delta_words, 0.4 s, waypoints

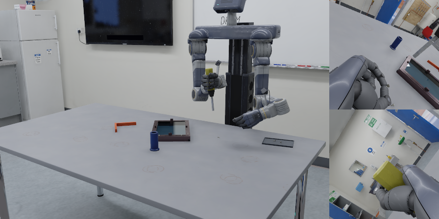R 237 261 1628, 24 -15 -96, -97 -7 -23, 0, tips 36 64 102, 20 35 71, 5 34 71, -9 29 68, -21 28 66. L 346 484 1665, -64 41 65, 68 -8 73, 0, tips 18 -39 106, 20 -52 108, 6 -45 63, -10 -43 56, -22 -42 51. Base. Camera 602, -1 24 97, 100 2 0

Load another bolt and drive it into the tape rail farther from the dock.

R right 0 tipaway 0t497509494i501510482m499512486r498513483l498512480 L left 82 up 8 away 3 tipaway 18 cw 4 tipleft 23t500495498i500504497r499500500l500500500
